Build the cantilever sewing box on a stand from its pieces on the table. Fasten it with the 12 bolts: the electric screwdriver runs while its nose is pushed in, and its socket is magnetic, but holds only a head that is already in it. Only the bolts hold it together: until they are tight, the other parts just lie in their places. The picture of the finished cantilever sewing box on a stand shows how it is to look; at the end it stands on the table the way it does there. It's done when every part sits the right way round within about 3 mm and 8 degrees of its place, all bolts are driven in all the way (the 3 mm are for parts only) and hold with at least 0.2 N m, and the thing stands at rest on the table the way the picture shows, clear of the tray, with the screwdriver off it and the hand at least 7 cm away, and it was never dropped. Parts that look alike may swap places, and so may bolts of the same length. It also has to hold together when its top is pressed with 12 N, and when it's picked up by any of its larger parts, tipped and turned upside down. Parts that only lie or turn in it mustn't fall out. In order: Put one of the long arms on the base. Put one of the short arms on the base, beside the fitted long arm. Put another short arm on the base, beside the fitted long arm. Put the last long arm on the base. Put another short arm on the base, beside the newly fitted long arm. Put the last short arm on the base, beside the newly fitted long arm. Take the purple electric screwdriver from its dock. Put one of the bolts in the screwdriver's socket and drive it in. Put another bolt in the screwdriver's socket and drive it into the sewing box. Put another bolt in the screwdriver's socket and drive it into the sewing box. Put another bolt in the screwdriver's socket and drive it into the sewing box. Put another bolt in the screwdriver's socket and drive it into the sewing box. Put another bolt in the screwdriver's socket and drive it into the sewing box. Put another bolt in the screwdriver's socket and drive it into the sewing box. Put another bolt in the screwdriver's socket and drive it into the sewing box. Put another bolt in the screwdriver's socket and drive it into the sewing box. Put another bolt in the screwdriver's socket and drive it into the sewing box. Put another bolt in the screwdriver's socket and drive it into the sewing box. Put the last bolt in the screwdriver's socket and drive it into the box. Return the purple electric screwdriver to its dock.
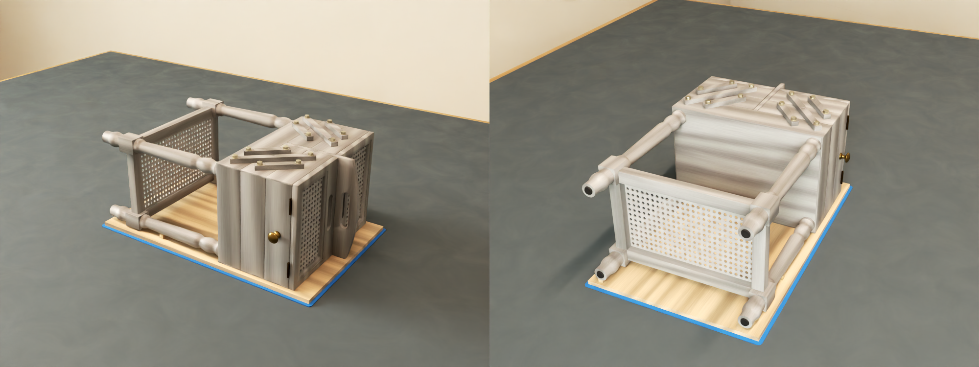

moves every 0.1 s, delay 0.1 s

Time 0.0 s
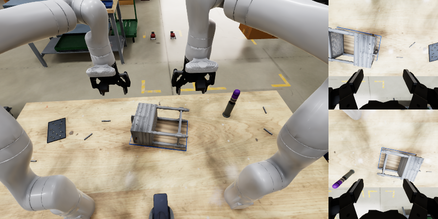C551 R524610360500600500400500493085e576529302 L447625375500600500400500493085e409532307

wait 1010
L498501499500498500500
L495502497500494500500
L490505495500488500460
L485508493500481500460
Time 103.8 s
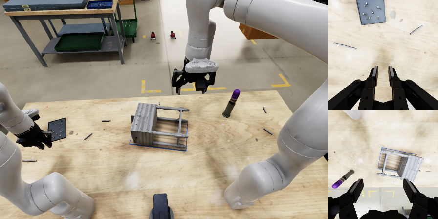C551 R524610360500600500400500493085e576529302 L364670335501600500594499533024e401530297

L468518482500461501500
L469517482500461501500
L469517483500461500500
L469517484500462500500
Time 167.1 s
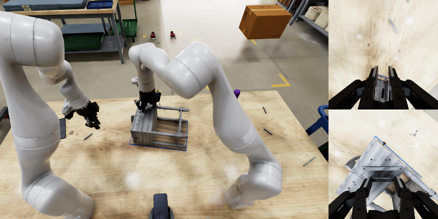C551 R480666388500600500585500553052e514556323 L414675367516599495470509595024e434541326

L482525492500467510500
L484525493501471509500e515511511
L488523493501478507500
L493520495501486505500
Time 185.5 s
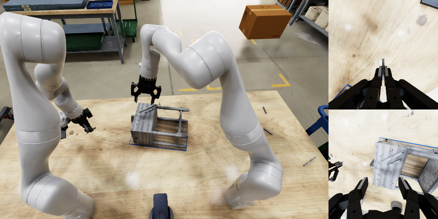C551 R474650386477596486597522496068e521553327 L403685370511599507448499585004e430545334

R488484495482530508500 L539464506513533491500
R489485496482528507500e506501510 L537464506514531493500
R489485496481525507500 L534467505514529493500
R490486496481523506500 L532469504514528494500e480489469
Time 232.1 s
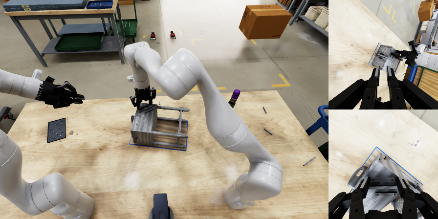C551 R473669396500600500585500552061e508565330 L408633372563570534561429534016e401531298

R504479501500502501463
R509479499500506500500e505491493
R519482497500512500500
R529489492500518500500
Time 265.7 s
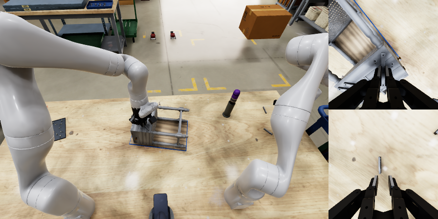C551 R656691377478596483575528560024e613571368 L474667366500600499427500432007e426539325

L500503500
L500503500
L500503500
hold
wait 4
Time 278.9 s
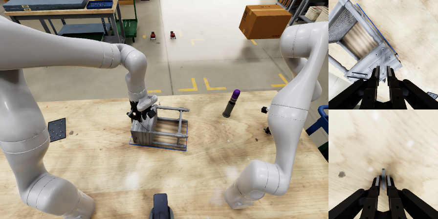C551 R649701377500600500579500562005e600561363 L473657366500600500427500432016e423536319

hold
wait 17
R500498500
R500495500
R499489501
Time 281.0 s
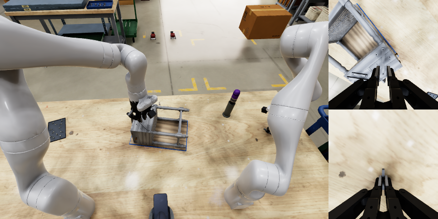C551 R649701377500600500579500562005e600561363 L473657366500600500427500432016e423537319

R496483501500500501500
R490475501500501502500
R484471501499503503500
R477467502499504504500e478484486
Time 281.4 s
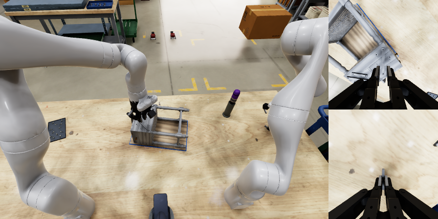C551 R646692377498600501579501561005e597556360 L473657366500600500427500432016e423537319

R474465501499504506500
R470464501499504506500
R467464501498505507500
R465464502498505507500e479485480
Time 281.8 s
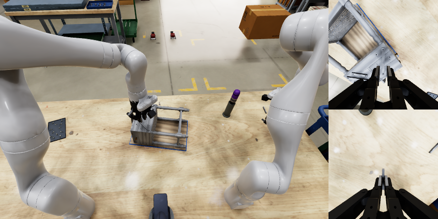C551 R634677377491600500583507556005e588548352 L473657366500600500427500432016e423537320

R466462502498505507500
R464464502498504507500
R463468501498504507500
R460475502498505507500
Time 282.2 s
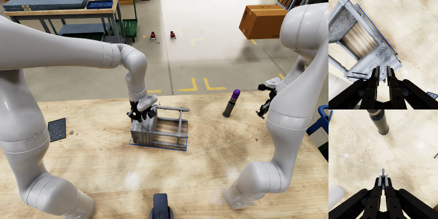C551 R619662378482598499585516550005e581541342 L473657366500600500427500432016e423537320

R458480502498505507500
R455486502498504507500e486494487
R453491501498504507500
R451495501498505507500
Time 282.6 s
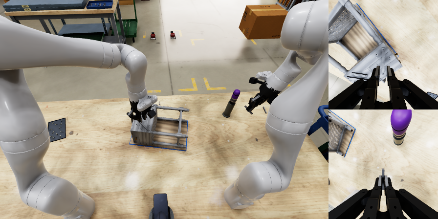C551 R601654379472596498586526543005e575538334 L473657366500600500427500432016e423537320

R451496501498505507500
R451498501498504507500
R452498501498504507500
R451499500498505507500e489498493 L501499501500498498500
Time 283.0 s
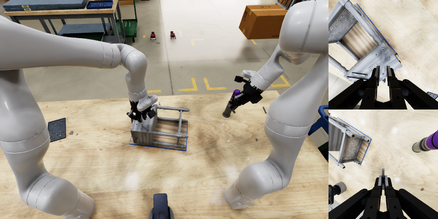C551 R580653379463593497586535536005e571536329 L473657366500600500427500432016e423537320

R451499500498505506500 L503496503500495496540
R452499500498505506500 L505492506500490492540
R453499500497504507500 L508488509499486487540
R452499500497504507500 L509483512498481483533
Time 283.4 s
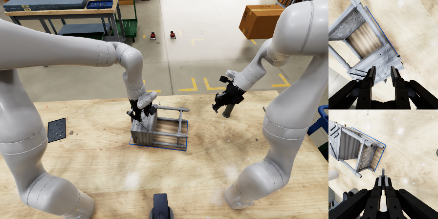C551 R560653379455589497585544529005e566535326 L475655368508600500434505425046e421536318

R451499501498504507500 L510480514496478480500
R451498501498504506500 L510479513494477478500
R453497502498504506500e488501498 L509480513493478478500
R454495501497504506500 L510480513492479478500e470502502
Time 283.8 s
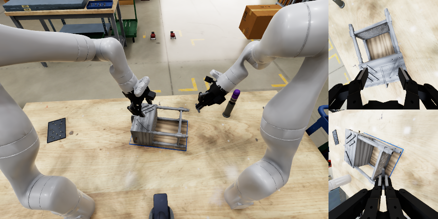C551 R539652380447584496582553522005e563535325 L479647373536593501464514408068e413534314

R455492501497504506500 L510480514490479478500
R454488501498504507500 L509481513489481479500e471505508
R454486501498504507500 L508482511490484481500
R454484501497504506500 L506486509492488485500
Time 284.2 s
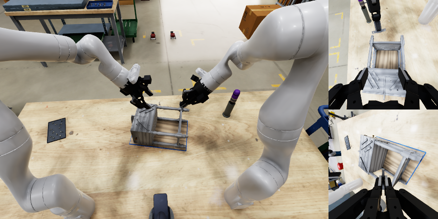C551 R519648380439579496578561515005e559535324 L483638378561579503495507400068e402535315

R455484502497504506500 L505490506494492489500
R458485503497504506500 L503494503496496493500
R464487502497503506500
R473489501498502505500
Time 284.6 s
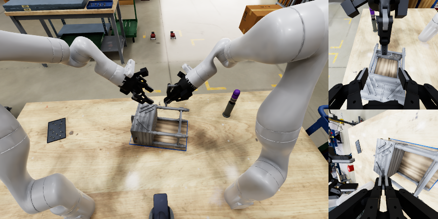C551 R501642381433574495573568507005e556535322 L485635380570571504506499400068e397536317

R483493501499502503500
R490496500
hold
R499499501
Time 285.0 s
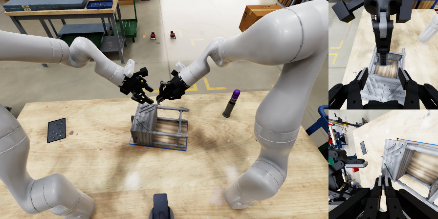C551 R494639381430571495571570505005e554536321 L485635380571571504506499400068e397537317

hold
hold
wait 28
L501501501
L503502501
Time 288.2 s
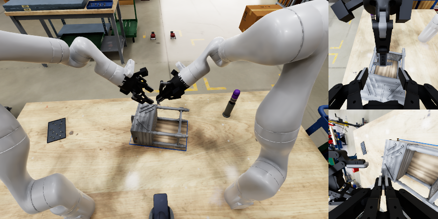C551 R494639381430571496571570505005e554536321 L485635380571571504506499400068e397537317

L505504501500500500494
L506506500500500501500
L507507500
L507507501500500501504
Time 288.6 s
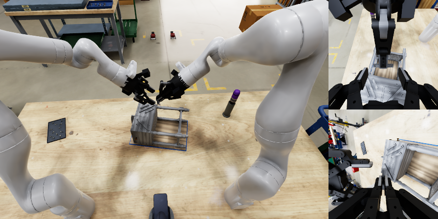C551 R494639381430571496571570505005e554536321 L487637381570571504506499400063e397537319

L506507502
L506505501
L504504501501499500500
L503503500
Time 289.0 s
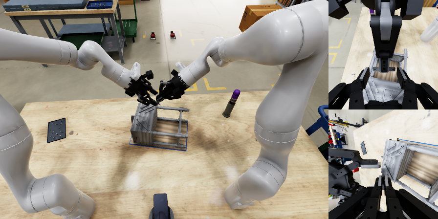C551 R494639381430571496571570505005e554536321 L489639381570572504506499400062e398538322

L502502499
L501501499
hold
hold
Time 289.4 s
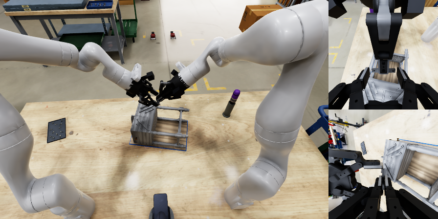C551 R494639381430571496571570505005e554536321 L490640381570572505507500400062e398538323

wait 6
L500500500500500500481
hold
hold
hold
hold
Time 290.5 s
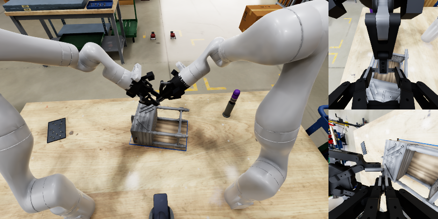C551 R494639381430571496571570505005e554536322 L490640381570572505507500400052e398538322

hold
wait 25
R500500500500500500514
R500500500500500500510
hold
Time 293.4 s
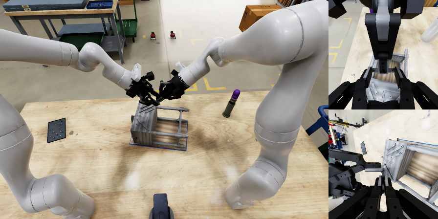C551 R494639381430571496571570505005e554536321 L490640381570572505507500400052e398538322

hold
R501500500
R503498500
R505495501
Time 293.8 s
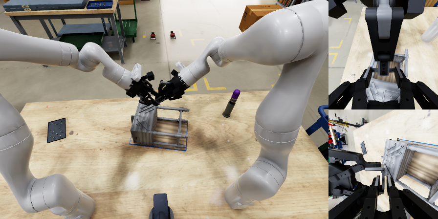C551 R494639381430571496571570505017e554536321 L490640381570572505507500400052e398538322

R508491502
R512488502500500500508
R519487503 L498499499499500501500
R525488504500500499500e506498496 L495499498499499502500
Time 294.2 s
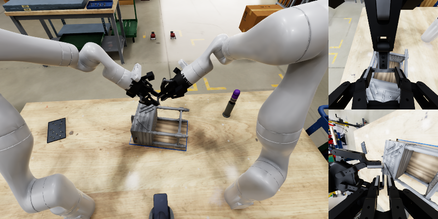C551 R497636382430571496571570505016e557535320 L490640381570572505507500400052e398538322

R532491505499500497500 L491502495497496505500
R537492506499500496500 L487507492494493509500
R538497507500500496500 L485512489492491513500e524491483
R535500505500500496500 L485514488492490515500e530491482
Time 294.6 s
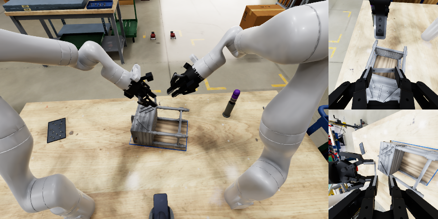C551 R511632384432574496573568504024e560534319 L487641379564577505512495401052e402536318

R533503504500500496500 L485514487492489515500e531492483
R532502505500500496500 L485514487492488515500
R529500506499500496500 L485514488493488516500e526496487
R528500506499500496500 L485515488494488516500
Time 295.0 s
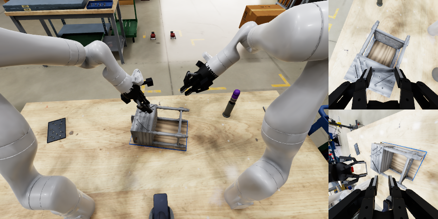C551 R525632386436577497577564505024e563533320 L480647374547588503530488405052e413533312

R528500506500500497500 L485514489495488516500e525499491
R529500507500500497500 L485515489495487515500e526500493
R530500506500500496500 L487515489496487515500
R531501506500500496500 L487517489496488516500e527503498
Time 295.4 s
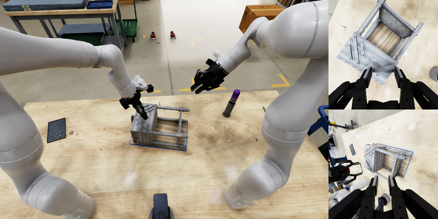C551 R537632388440580497580560504024e564534323 L473653369526597502549488414052e423533308

R537502506499500496500 L487520488497488516500
R544501507499501495500 L488522489498489514500
R548500508500501494500e505505515 L492521492499492510500
R547500509500500494500 L497516496499496505500
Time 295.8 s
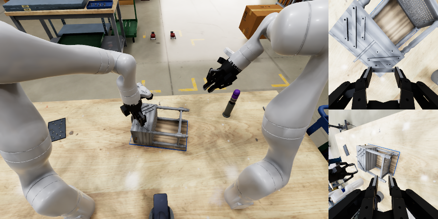C551 R553632391445584497584555503024e566535327 L468661364505600500565497424052e433534309

R547502509500500494500 L499510499
R550502508500501494500 L501505500500500501500
R550502507500501495500 L501502500
R550501507500500495500e510509521
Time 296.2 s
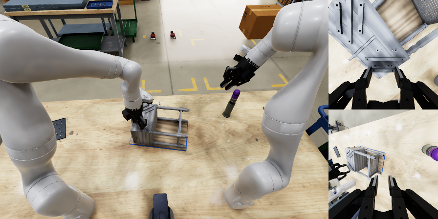C551 R574632395453588498588547503024e570538334 L467666363500600499568499427052e436536311

R549500509500500494500
R550499510499501494500
R551500510500501494500
R551501509500501494500
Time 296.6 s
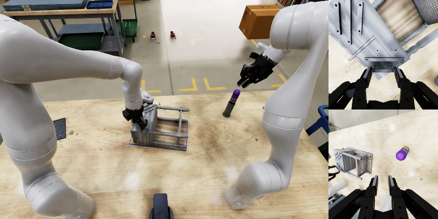C551 R595632398460592498592540502024e575542343 L467666363500600500568500427052e437536311

R549500508500501494500
R548500507500501495500e519513519
R547501508500500494500
R546504508500500494500
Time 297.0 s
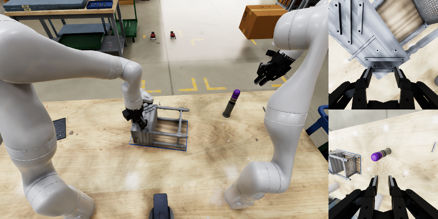C551 R616632402467595498595533501024e584547351 L467666363500600500568500427052e437536311

R544509509501501494500
R542516509501501494500
R536525510500501494500
R532533508500501494500e510518518
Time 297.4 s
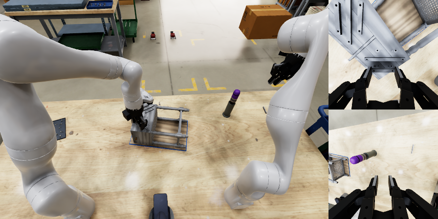C551 R635635405476597499597524500024e593553358 L467666363500600500568500427052e437536311

R529538506501501494500
R528540505501501494500
R527539505501501494500
R526539505501501494500
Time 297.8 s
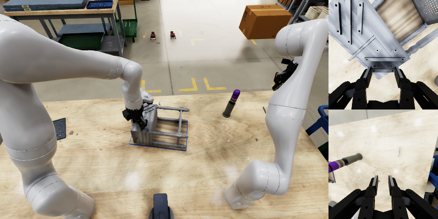C551 R649650408483599499599516499024e597561365 L467666363500600500568500427052e437536311

R528538505501501494500e507519515
R528540505500500494500
R528541505500500494500
R528540506501501494500
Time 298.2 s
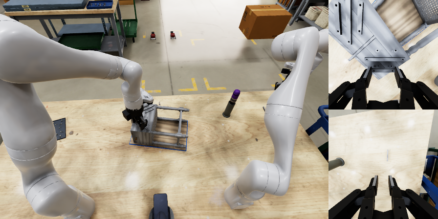C551 R660667410491600499600509498024e602569371 L467666363500600499568500427052e437536311

R524539504501501495500
R519535503501500495500
R512530503501500496500e502516510
R508524502
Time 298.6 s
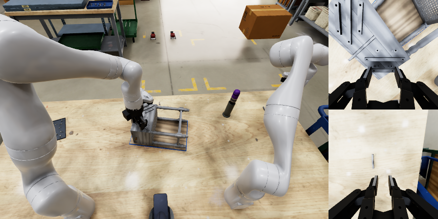C551 R671684412498600499600502498024e607579376 L467666363500600500568500427052e437536311

R504516501
R502508500
R500503500
hold
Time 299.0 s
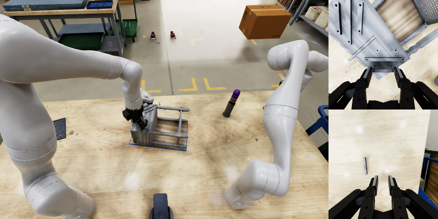C551 R673691412500600500600500497024e608583378 L467666363500600499568500427052e437536311

hold
hold
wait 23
L500501501
L500503501500499500500
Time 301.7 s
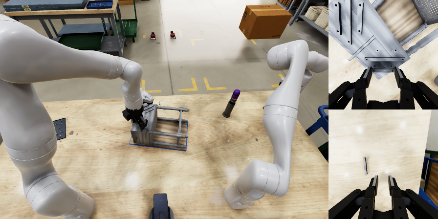C551 R673691412500600500600500497024e608583378 L467666363500600499568500427052e437536311

L501504501
L501504500
L501504500
L501504500
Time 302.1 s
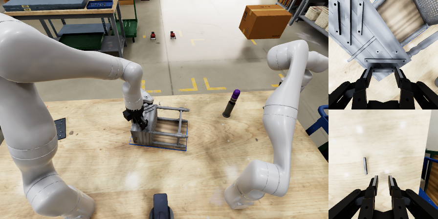C551 R673691412500600500600500497024e608583378 L467667364500600499569500427052e438536312

L500503500
L500503500
L500503500
L500502500
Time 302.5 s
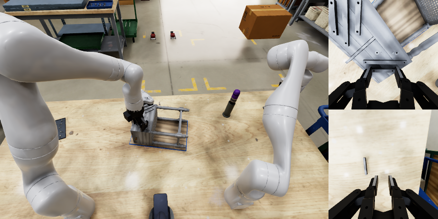C551 R673691412500600500600500497024e608583378 L468669363500600499569500427052e438537313

L500502501
hold
L500502501
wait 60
R499501500 L500502501500500500515
R497502501 L500502501500500500509
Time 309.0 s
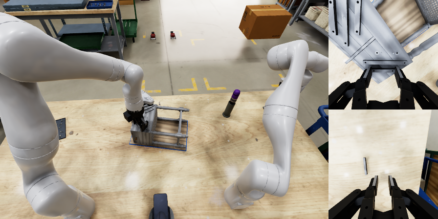C551 R673691412500600500600500497024e608583378 L467669363500600500569500427052e438537313

R492503503
R487505505
R483508507
R480510508
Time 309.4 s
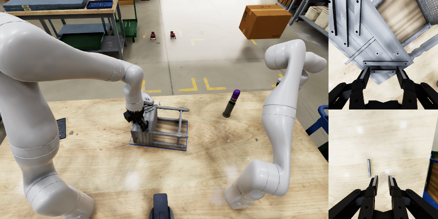C551 R669693413500600500600500497024e606583379 L467670364500600499569500427061e439537314

R480512507500500500491 L500498500
R484512506 L500496500
R489511504 L500491500
R494510503 L500485500
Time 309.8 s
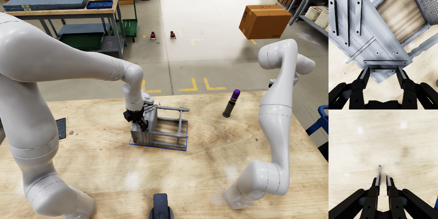C551 R661698416500600500600500497015e601583381 L467669364500600499569500427061e438537313

R498507501e496505504 L501482501
R500505500 L501481501
R500504500 L500484501
L500488500
